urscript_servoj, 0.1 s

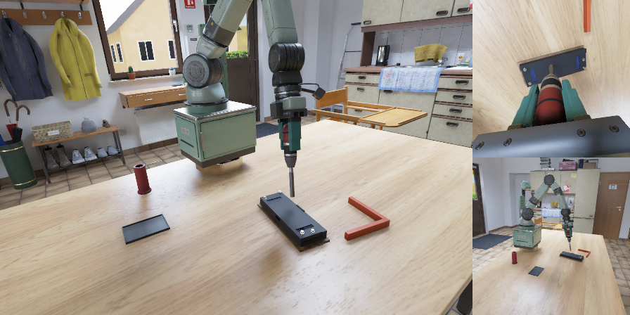R joints -34 31 -32 128 27 15 86, 416 -12 956, 22 -13 -97, 95 -22 24, 35. Camera 888 -491 1195, -78 50 -37, 56 82 -6
servoj([-0.5930, 0.5363, -0.5561, 2.2306, 0.4652, 0.2648, 1.4977])
rq_move(161)

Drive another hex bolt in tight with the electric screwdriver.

servoj([-0.5082, 0.4836, -0.5180, 2.2262, 0.4606, 0.4323, 1.4367])
rq_move(255)
